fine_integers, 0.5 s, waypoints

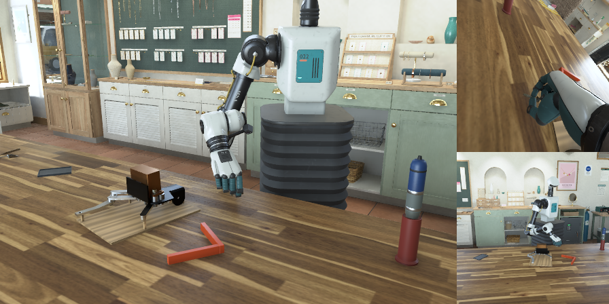R 391 -235 39, -4 9 -100, 93 36 0, 0, tips 18 39 106, 20 55 107, 7 45 63, -10 43 56, -22 42 51. Base. Camera 1469 -175 474, -96 -7 -27, -7 100 0
39054,-23479,3933,-17318,-25205,-867,0,1788,3931,10577,1955,5473,10666,670,4483,6316,-993,4301,5648,-2173,4201,5098,0,0,0

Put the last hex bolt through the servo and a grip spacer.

39458,-24226,18048,-17640,-25186,-812,50,1871,4376,10370,1981,5017,10456,667,4482,6366,-997,4304,5597,-2140,4217,5094,3,5,0
